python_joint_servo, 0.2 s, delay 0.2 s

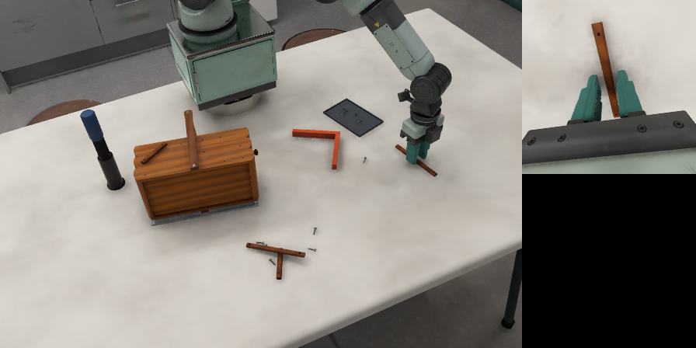R joints -39 74 -6 61 8 46 22, 500 333 21, 0 0 -100, -17 99 0, 25. Camera 1240 -337 920, -67 22 -70, 39 92 -8
arm.servo_j([-0.676, 1.292, -0.101, 1.060, 0.136, 0.798, 0.383])
arm.gripper.move(0.025)

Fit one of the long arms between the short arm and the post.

arm.servo_j([-0.675, 1.316, -0.099, 1.043, 0.135, 0.791, 0.382])
arm.gripper.move(0.019)
